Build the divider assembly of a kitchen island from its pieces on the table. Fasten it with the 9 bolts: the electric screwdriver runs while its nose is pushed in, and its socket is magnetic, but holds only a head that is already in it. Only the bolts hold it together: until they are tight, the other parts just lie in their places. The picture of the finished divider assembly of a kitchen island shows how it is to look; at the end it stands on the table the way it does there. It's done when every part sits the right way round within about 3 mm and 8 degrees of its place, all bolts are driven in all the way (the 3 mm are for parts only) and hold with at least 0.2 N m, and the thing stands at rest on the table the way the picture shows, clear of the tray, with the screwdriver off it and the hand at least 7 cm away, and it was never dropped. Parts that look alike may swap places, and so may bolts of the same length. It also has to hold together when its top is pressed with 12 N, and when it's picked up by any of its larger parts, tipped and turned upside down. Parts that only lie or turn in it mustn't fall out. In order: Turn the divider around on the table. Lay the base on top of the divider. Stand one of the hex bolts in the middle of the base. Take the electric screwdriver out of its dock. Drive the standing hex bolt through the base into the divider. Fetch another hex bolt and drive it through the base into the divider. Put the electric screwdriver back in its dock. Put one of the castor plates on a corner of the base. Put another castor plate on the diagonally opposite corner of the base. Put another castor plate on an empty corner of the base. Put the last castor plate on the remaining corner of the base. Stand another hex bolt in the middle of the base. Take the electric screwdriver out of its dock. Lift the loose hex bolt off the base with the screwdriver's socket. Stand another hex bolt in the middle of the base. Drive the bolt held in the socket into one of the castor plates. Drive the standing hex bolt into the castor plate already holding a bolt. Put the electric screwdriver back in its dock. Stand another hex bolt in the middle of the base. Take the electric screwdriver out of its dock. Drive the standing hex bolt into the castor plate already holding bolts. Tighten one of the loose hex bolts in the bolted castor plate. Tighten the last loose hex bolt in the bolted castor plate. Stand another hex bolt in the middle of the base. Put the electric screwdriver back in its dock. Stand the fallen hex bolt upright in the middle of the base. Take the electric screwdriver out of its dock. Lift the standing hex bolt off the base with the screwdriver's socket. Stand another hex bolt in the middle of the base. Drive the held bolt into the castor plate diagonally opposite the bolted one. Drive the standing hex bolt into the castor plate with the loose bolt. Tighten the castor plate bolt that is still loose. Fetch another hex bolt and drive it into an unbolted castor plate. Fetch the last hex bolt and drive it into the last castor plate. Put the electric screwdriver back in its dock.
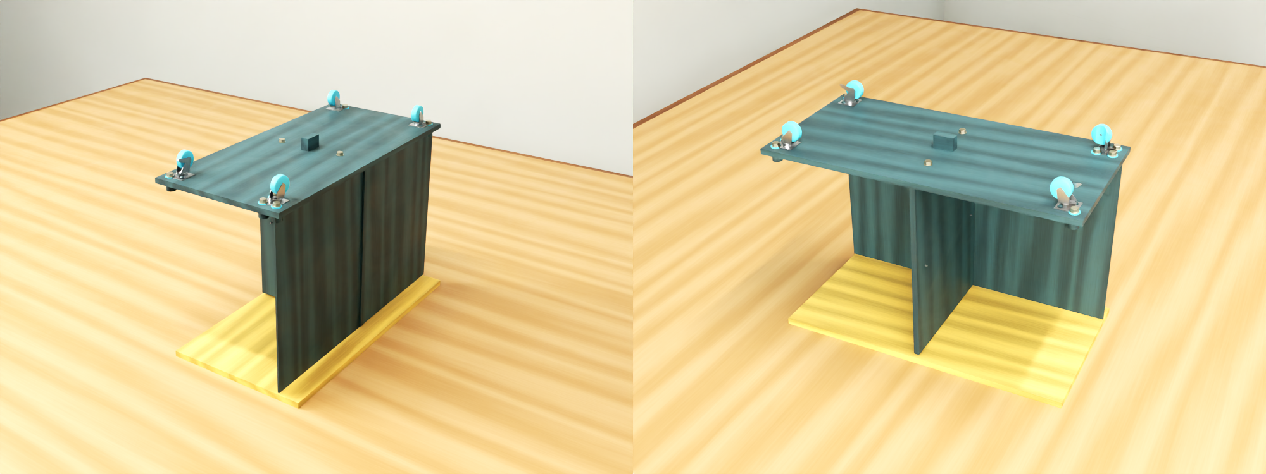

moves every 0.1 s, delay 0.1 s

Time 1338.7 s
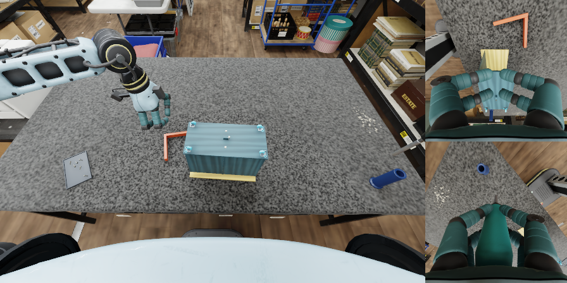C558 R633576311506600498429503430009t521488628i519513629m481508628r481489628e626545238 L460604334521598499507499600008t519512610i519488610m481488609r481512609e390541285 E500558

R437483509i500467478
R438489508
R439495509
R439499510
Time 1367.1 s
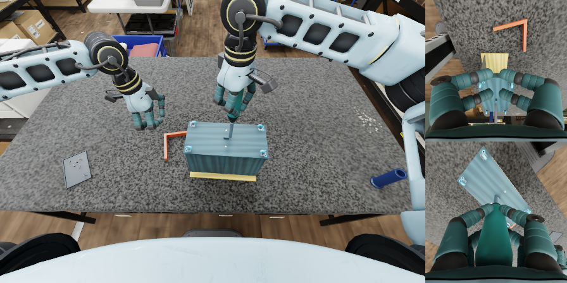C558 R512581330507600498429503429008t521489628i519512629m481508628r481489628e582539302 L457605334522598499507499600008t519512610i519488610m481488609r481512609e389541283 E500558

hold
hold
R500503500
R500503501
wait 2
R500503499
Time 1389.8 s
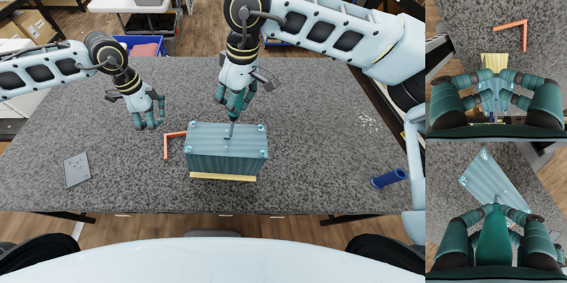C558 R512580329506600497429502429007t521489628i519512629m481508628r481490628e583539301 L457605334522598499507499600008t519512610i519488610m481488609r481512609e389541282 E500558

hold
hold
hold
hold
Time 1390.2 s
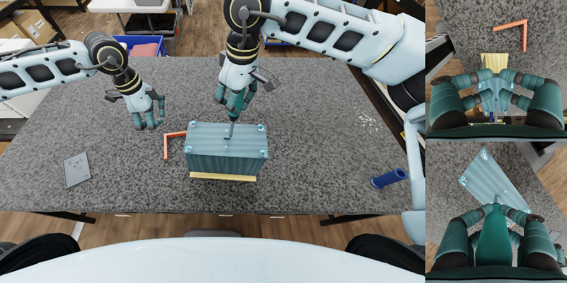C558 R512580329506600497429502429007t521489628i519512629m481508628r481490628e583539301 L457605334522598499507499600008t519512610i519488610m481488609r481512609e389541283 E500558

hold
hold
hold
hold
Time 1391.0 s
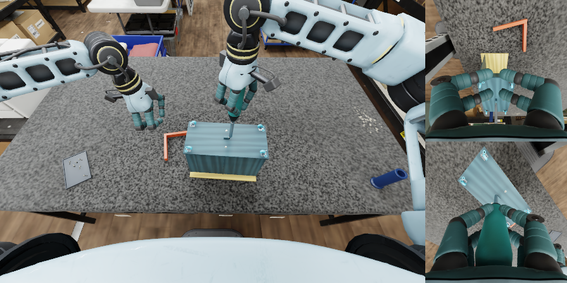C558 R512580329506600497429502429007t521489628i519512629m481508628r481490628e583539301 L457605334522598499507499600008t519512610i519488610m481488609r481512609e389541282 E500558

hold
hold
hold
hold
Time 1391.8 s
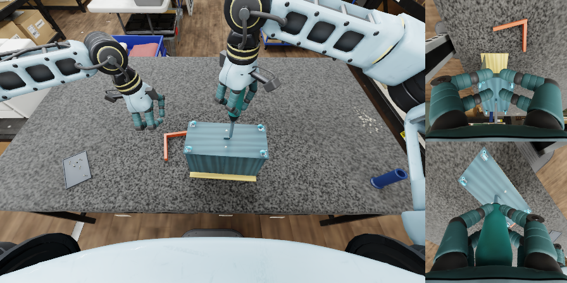C558 R513580329506600497429502429007t521489628i519512629m481508628r481490628e583539301 L457605334522598499507499600008t519512610i519488610m481488609r481512609e389541283 E500558

hold
hold
hold
hold
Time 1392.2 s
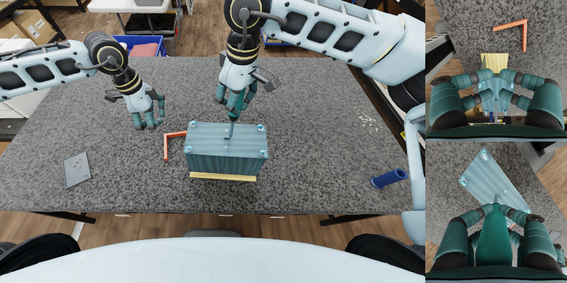C558 R513580329506600497429502429007t521489628i519512629m481508628r481490628e583539301 L457605334522598499507499600008t519512610i519488610m481488609r481512609e389541283 E500558

R500498499
hold
R500497499
hold
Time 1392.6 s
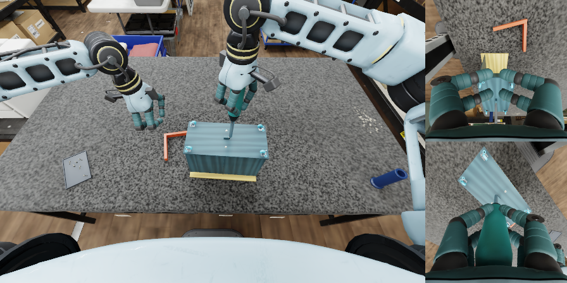C558 R512580329506600497429502429007t521489628i519512629m481508628r481490628e583539301 L457605334522598499507499600008t519512610i519488610m481488609r481512609e389541282 E500558

R500498498
R499498498
hold
hold
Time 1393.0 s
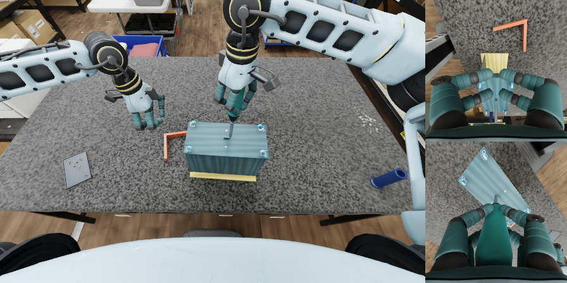C558 R512580329506600497429502429007t521489628i519512629m481508628r481490628e582539301 L457605334522598499507499600008t519512610i519488610m481488609r481512609e389541283 E500558

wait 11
R500499499
hold
R500500499
hold
R501500498
hold
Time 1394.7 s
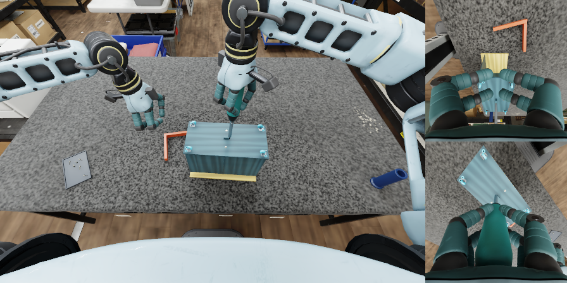C558 R512580329506600497429502429007t521489628i519512629m481508628r481490628e582539301 L457605334522598499507499600008t519512610i519488610m481488609r481512609e389541282 E500558

hold
hold
hold
hold
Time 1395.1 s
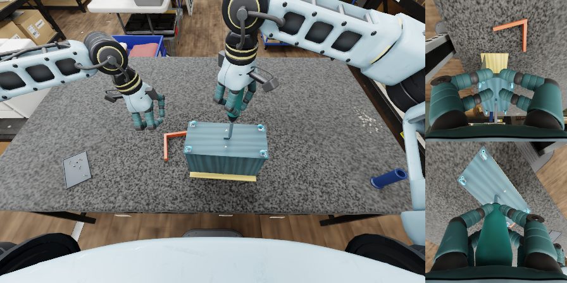C558 R512580329506600497429502429007t521489628i519512629m481508628r481490628e582539302 L457605334522598499507499600008t519512610i519488610m481488609r481512609e389541283 E500558

hold
hold
hold
hold
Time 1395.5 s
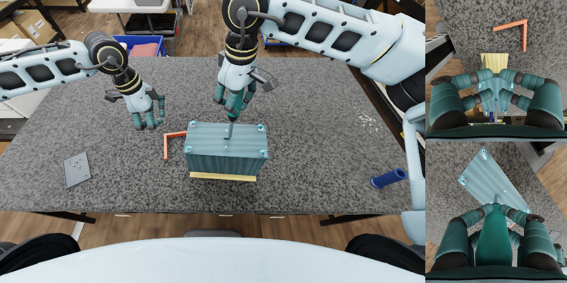C558 R512580329506600497429502429007t521489628i519512629m481508628r481490628e582539302 L457605334522598499507499600008t519512610i519488610m481488609r481512609e389541283 E500558

hold
hold
hold
hold
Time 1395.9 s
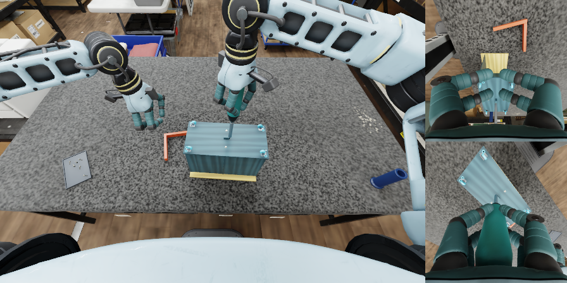C558 R512580329506600497429502429007t521489628i519512629m481507628r481490628e582539302 L457605334522598499507499600008t519512610i519488610m481488609r481512609e389541283 E500558

hold
hold
R500500499
hold
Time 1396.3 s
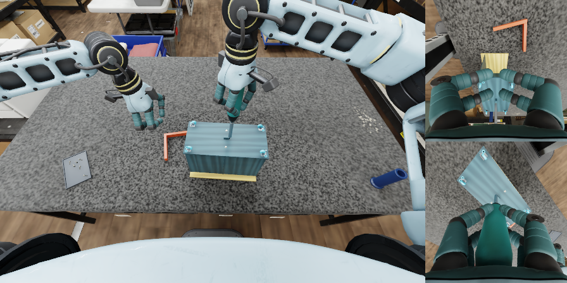C558 R512580329506600497429502429007t521489628i519512629m481508628r481490628e582539302 L457605334522598499507499600008t519512610i519488610m481488609r481512609e389541283 E500558

R499500498
hold
R499500499
R499500499
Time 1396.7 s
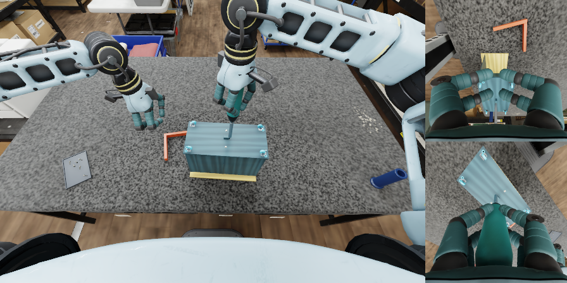C558 R512580329506600497429503429007t521489628i519512629m481507628r481489628e582539302 L457605334522598499507499600008t519512610i519488610m481488609r481512609e389541283 E500558

hold
R500501498
R500502498
R500504498
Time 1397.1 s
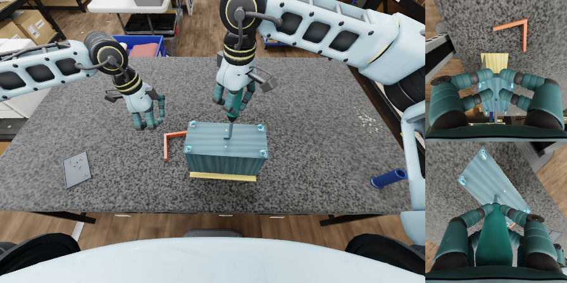C558 R511580329507600497429503429007t521489628i519512629m481507628r481489628e581539302 L457605334522598499507499600008t519512610i519488610m481488609r481512609e389541283 E500558

R500505499
R500506499
hold
hold
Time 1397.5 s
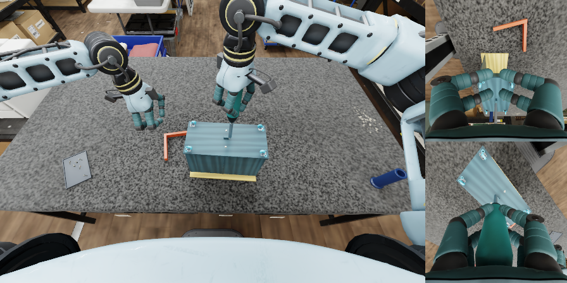C558 R511581329507600498429503429007t521489628i519512629m481507628r481489628e581539302 L457605334522598499507499600008t519512610i519488610m481488609r481512609e389541283 E500558

hold
hold
hold
hold
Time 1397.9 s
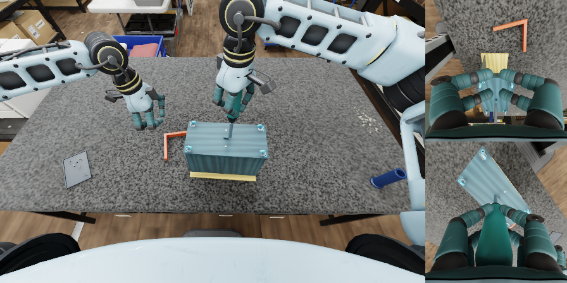C558 R511581329507600497429503429007t521489628i519512629m481507628r481489628e581539302 L457605334522598499507499600008t519512610i519488610m481488609r481512609e389541283 E500558

hold
hold
hold
hold
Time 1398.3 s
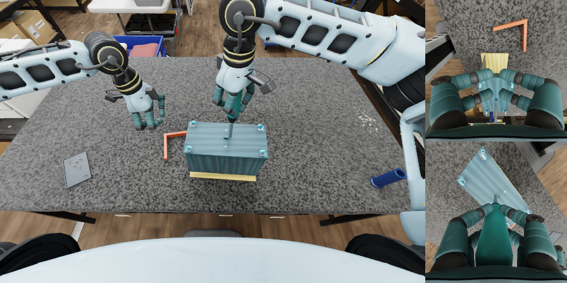C558 R511581329507600497429503429007t521489628i519512629m481507628r481489628e581539302 L457605334522598499507499600008t519512610i519488610m481488609r481512609e389541283 E500558

hold
hold
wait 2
R500503499
hold
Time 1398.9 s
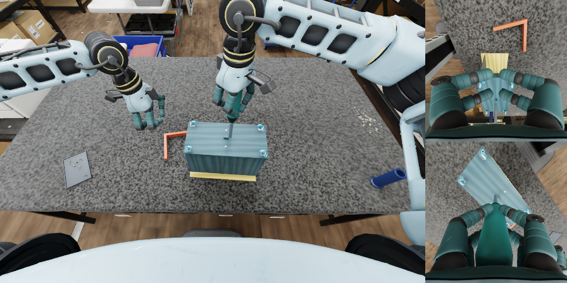C558 R511581329507600497429503429007t521489628i519512629m481507628r481489628e581539302 L457605334522598499507499600008t519512610i519488610m481488609r481512609e389541283 E500558

hold
hold
R500503500
R500503501
hold
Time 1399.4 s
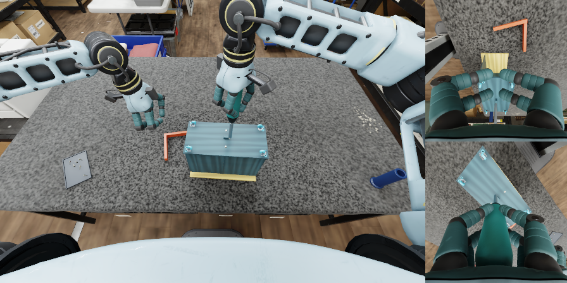C558 R511582329507600497429503429007t521489628i519512629m481507628r481489628e581539302 L457605334522598499507499600008t519512610i519488610m481488609r481512609e389541283 E500558

hold
R500503499
R501503498
R501503499
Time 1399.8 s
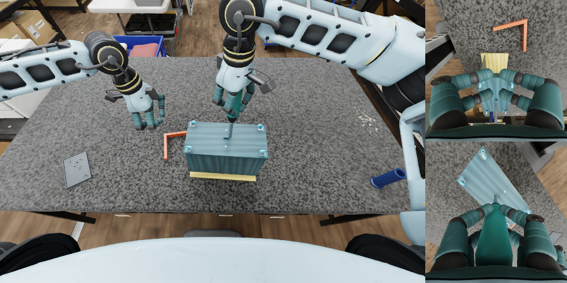C558 R511582330507600497429503429007t521489628i519512629m481507628r481489628e581539302 L457605334522598499507499600008t519512610i519488610m481488609r481512609e389541283 E500558

hold
R500502500
hold
hold
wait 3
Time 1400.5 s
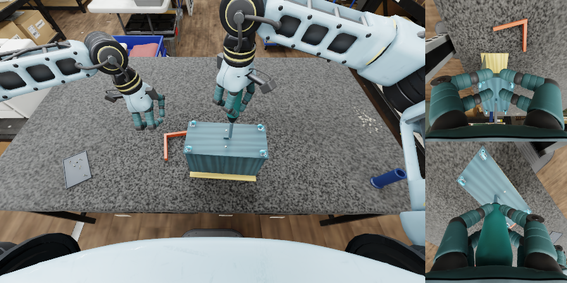C558 R511581330507600497429503429007t521489628i519512629m481507628r481490628e581539302 L457605334522598499507499600008t519512610i519488610m481488609r481512609e389541283 E500558

hold
hold
hold
R501502499
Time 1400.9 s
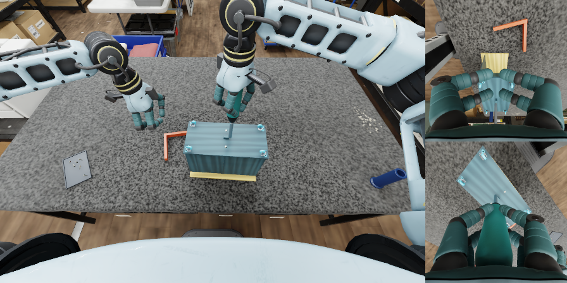C558 R511581330507600497429503429007t521489628i519512629m481507628r481489628e581539302 L457605334522598499507499600008t519512610i519488610m481488609r481512609e389541283 E500558

R501500499
R502498499
R502498499
R502498499
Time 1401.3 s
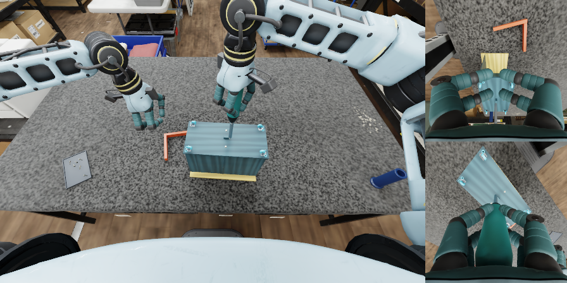C558 R512581329507600497429503429007t521489628i519512629m481507628r481490628e582539302 L457605334522598499507499600008t519512610i519488610m481488609r481512609e389541283 E500558

hold
hold
hold
hold
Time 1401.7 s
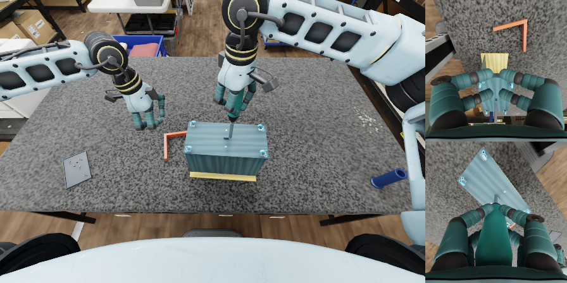C558 R512580329506600497429502429007t521489628i519512629m481507628r481490628e582539302 L457605334522598499507499600008t519512610i519488610m481488609r481512609e389541283 E500558

hold
hold
hold
hold
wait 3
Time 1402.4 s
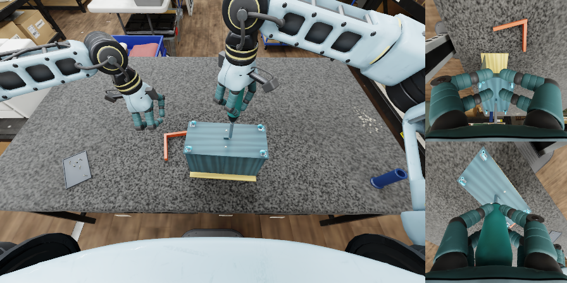C558 R512580329506600497429502429007t521489628i519512629m481507628r481490628e582539302 L457605334522598499507499600008t519512610i519488610m481488609r481512609e389541283 E500558

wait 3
R500495499
R500488498
R494483496501500501500
R485482493
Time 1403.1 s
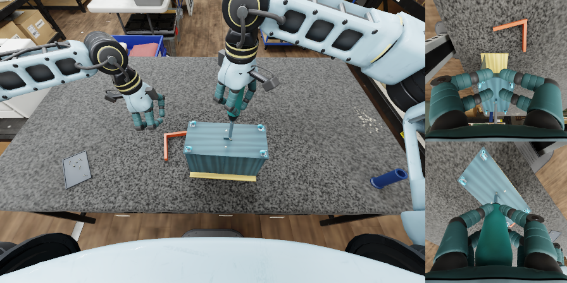C558 R512579329506600497429502429007t521489628i519512629m481507628r481489628e582538301 L457605334522598499507499600008t519512610i519488610m481488609r481512609e389541282 E500558

R475484491
R466487489501500501500
R466490490
R471493491
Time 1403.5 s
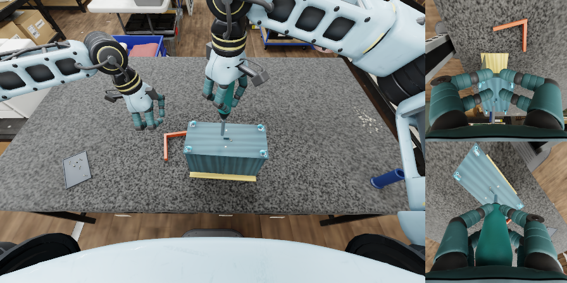C558 R504574327505600498429502429007t521489628i519512629m481507628r481490628e577536303 L457605334522598499507499600008t519512610i519488610m481488609r481512609e389541283 E500558

R481495493
hold
hold
hold
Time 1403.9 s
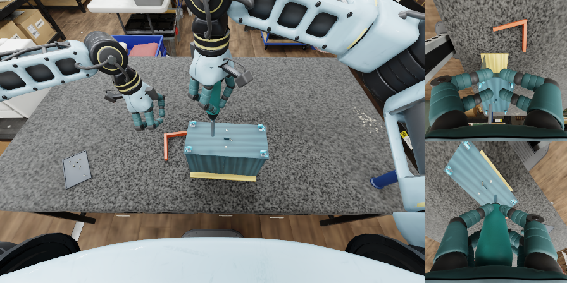C558 R498573325505600498429502430007t521489628i519512629m481507628r481490628e571534304 L457605334522598499507499600008t519512610i519488610m481488609r481512609e389541283 E500558

hold
hold
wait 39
R503499500
R510501503
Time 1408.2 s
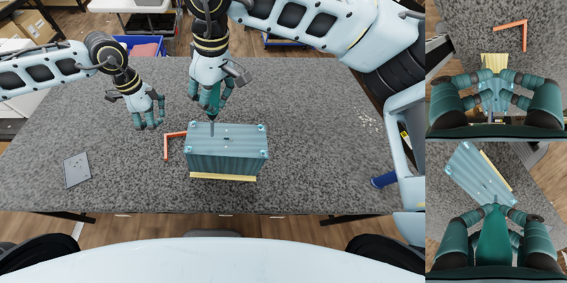C558 R497573325505600498429502429007t521489628i519512629m481507628r481490628e570534304 L457605334522598499507499600008t519512610i519488610m481488609r481512609e389541282 E500558

R519503506
R527505508
R531506509
R534506510499500500500
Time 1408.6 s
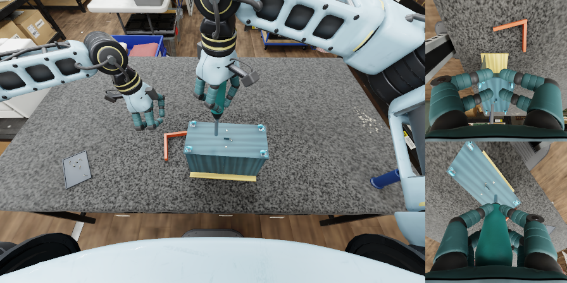C558 R502574327505600498429502429007t521489628i519512629m481507628r481490628e574535303 L457605334522598499507499600008t519512610i519488610m481488609r481512609e389541283 E500558

R533506510
R530505509
R523503507
R515501504
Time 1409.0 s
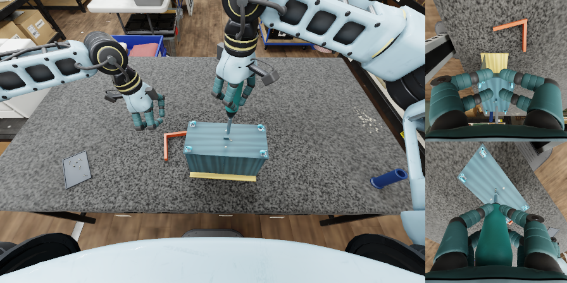C558 R512577330504600497429501429007t521489628i519512629m481507628r481490628e582538301 L457605334522598499507499600008t519512610i519488610m481488609r481512609e388541282 E500558

hold
hold
hold
hold
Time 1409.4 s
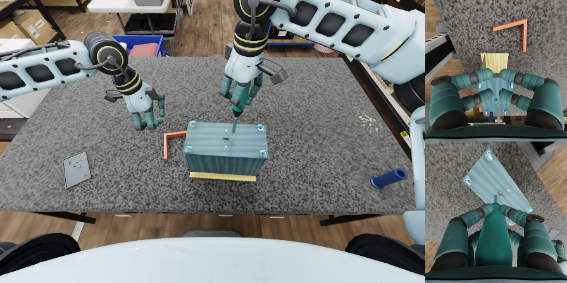C558 R515578332504600497429501429007t521489628i519512629m481507628r481490628e584538300 L457605334522598499507499600008t519512610i519488610m481488609r481512609e389541282 E500558

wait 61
R499499496
R496499490500500499500
R494501486
R495504487
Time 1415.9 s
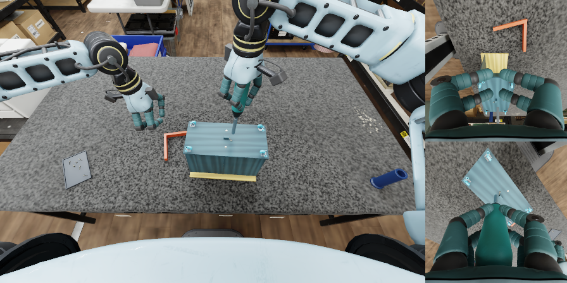C558 R514578330505600497429502429007t521489628i519512629m481507628r481490628e584538300 L457605334522598499507499600008t519512610i519488610m481488609r481512609e388541282 E500558

R497505491
hold
hold
hold
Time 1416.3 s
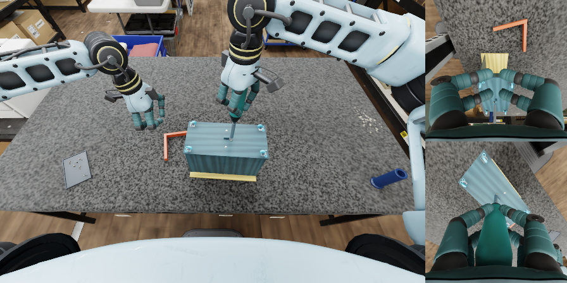C558 R513579328506600497429502429007t521489628i519512629m481507628r481490628e584539301 L457605334522598499507499600008t519512610i519488610m481488609r481512609e389541283 E500558

hold
hold
hold
hold
R501499499
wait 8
R500499499
R500499500
R500500500
hold
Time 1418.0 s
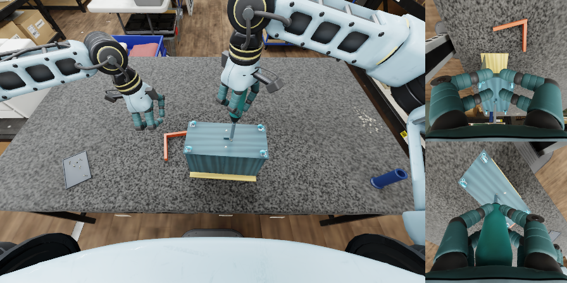C558 R513580328505600497429502429007t521489628i519512629m481507628r481490628e584539301 L457605334522598499507499600008t519512610i519488610m481488609r481512609e389541283 E500558

R500500499
hold
hold
hold
hold
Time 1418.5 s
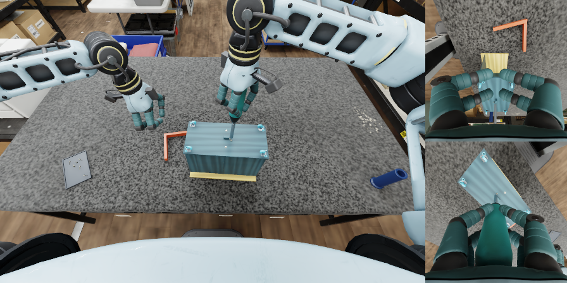C558 R513580328506600497429502429007t521489628i519512629m481507628r481490628e584539301 L457605334522598499507499600008t519512610i519488610m481488609r481512609e389541282 E500558

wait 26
R501499498
hold
hold
R500499499
hold
hold
hold
hold
hold
hold
hold
hold
hold
hold
hold
hold
hold
hold
hold
hold
hold
hold
hold
hold
hold
hold
hold
hold
R501499498
hold
hold
R501499499
R501499499
hold
hold
hold
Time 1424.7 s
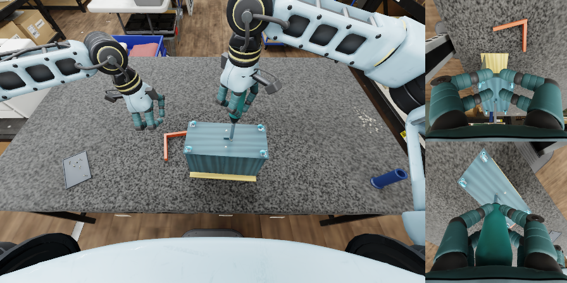C558 R513581329505600497429502429007t521489628i519512629m481507628r481490628e584539301 L457605334522598499507499600008t519512610i519488610m481488609r481512609e389541282 E500558

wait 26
R500499499
hold
hold
hold
hold
hold
hold
hold
hold
hold
hold
hold
hold
hold
R501499498
hold
hold
hold
hold
hold
hold
hold
hold
hold
hold
hold
hold
hold
hold
hold
hold
hold
R501499499
hold
hold
hold
hold
hold
hold
hold
hold
hold
hold
hold
hold
hold
R500499498
hold
hold
hold
hold
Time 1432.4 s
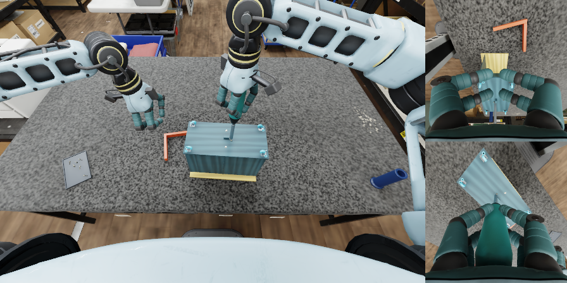C558 R513581328505600497429502429007t521489628i519512629m481507628r481490628e584540301 L457605334522598499507499600008t519512610i519488610m481488609r481512609e389541282 E500558

hold
hold
hold
hold
hold
hold
hold
hold
hold
hold
hold
hold
R501499499
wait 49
R500498498
R500491498
R502483499
R509473500
R519468500e511481492
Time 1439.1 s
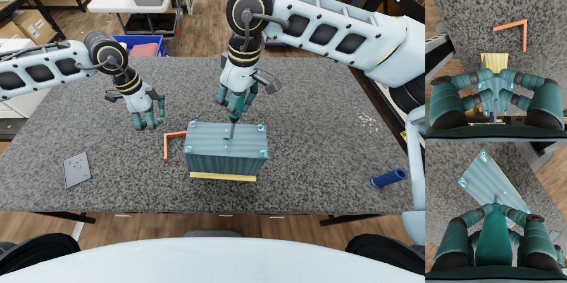C558 R513580328505600497429502429007t521489628i519512629m481507628r481490628e584539301 L457605334522598499507499600008t519512610i519488610m481488609r481512609e389541282 E500558

R532467501e521477485
R544471501
R555479502
R562487502
